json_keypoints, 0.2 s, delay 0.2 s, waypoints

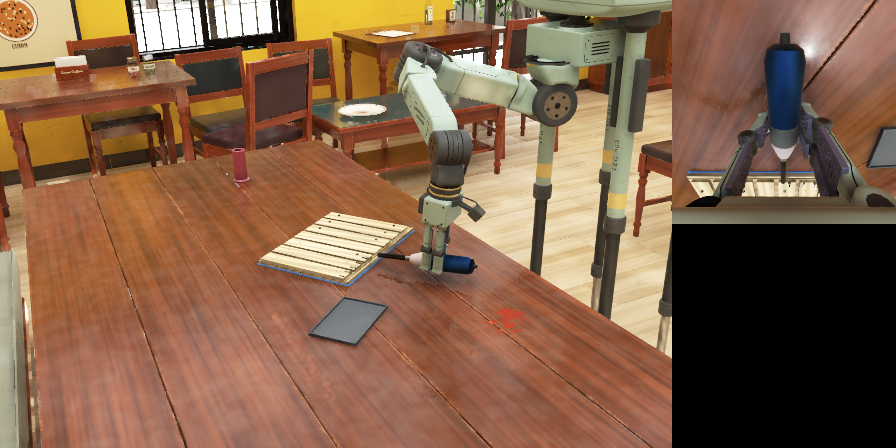R 699 247 42, 6 -8 -99, 82 57 0, 37. Base. Camera 1398 1373 690, -36 -85 -39, -91 41 -5
{"arm": {"points": [692.1, 256.3, 161.3, 676.2, 230.4, 41.8, 722.8, 262.7, 42.1]}, "base": [0.0, 0.0, 0.000]}

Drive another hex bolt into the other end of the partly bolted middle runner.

{"arm": {"points": [693.7, 255.3, 163.2, 684.3, 235.2, 43.6, 717.0, 257.8, 43.8]}}
